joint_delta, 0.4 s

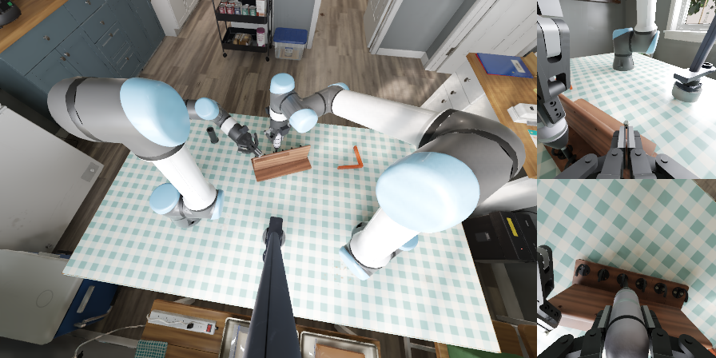R joints 39 15 99 115 91 2, 421 44 174, 2 1 -100, 61 -79 0, 35. L joints -5 6 127 79 41 28, 350 129 145, -46 -80 -38, -87 50 -1, 2. Camera -100 9 842, 42 6 -91, 15 -99 0

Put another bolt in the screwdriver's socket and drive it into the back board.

R500501504505501504491 L500503502505500501498
